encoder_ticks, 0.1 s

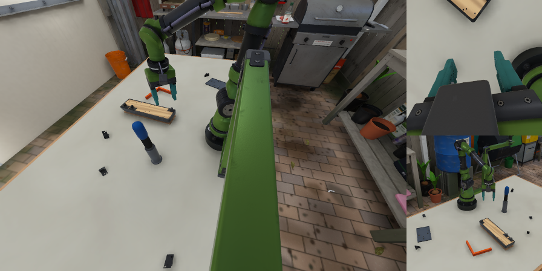R joints -16 -14 -13 130 -23 72 31, 255 7 195, 5 2 -100, -73 -69 -5, 64. Camera -3 427 540, 14 -60 -78, -97 -23 0
1864,1887,1896,3525,1792,2865,2402,64

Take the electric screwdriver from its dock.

1820,1851,1913,3544,1781,2889,2268,64
